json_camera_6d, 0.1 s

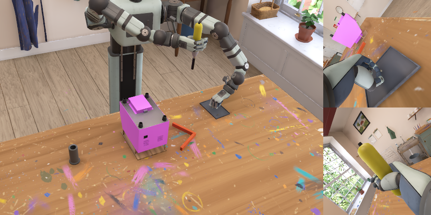R 190 -289 1544, 94 -20 29, 35 61 -71, 0, tips 12 48 97, 18 37 103, 4 32 100, -10 37 100. L 286 3 1948, -12 79 61, 85 -24 48, 0, tips 15 -34 90, 16 -45 91, 5 -38 54, -8 -36 48. Base. Camera 1218, 7 -77 -63
{"right": {"position": [0.190, -0.289, 1.544], "rotation": [0.031, -0.767, -0.641, 0.351, 0.609, -0.712], "gripper": 0.000, "thumb": [0.012, 0.048, 0.097], "index": [0.018, 0.037, 0.103], "middle": [0.004, 0.032, 0.100], "ring": [-0.010, 0.037, 0.100]}, "left": {"position": [0.286, 0.003, 1.948], "rotation": [-0.521, -0.570, 0.636, 0.845, -0.239, 0.479], "gripper": 0.000, "thumb": [0.015, -0.034, 0.090], "index": [0.016, -0.045, 0.091], "middle": [0.005, -0.038, 0.054], "ring": [-0.008, -0.036, 0.048]}, "base": [0.000, 0.000, 0.000]}

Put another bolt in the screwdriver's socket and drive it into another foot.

{"right": {"position": [0.190, -0.290, 1.544], "rotation": [0.034, -0.769, -0.638, 0.351, 0.607, -0.713], "gripper": 0.000, "thumb": [0.017, 0.063, 0.088], "index": [0.015, 0.023, 0.095], "middle": [0.005, 0.032, 0.100], "ring": [-0.009, 0.035, 0.100]}, "left": {"position": [0.287, -0.006, 1.940], "rotation": [-0.520, -0.570, 0.636, 0.845, -0.238, 0.478], "gripper": 0.000, "thumb": [0.016, -0.039, 0.087], "index": [0.017, -0.040, 0.088], "middle": [0.005, -0.037, 0.054], "ring": [-0.008, -0.036, 0.047]}, "base": [0.000, 0.000, 0.000]}
